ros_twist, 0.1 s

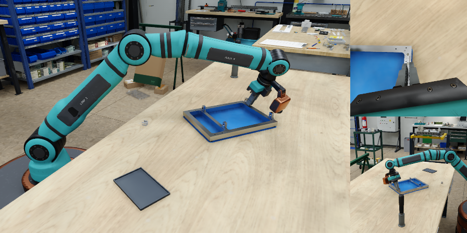R 885 399 41, -36 24 -90, 55 83 0, 6. Base. Camera 928 -765 518, -29 85 -44, 94 33 0

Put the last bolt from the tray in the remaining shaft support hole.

twist: {linear: {x: 0.000, y: 0.000, z: 0.000}, angular: {x: 0.00, y: 0.00, z: 0.00}}
gripper: {position: 0.021}
cmd_vel: {linear: {x: 0.000, y: 0.000}, angular: {z: 0.00}}
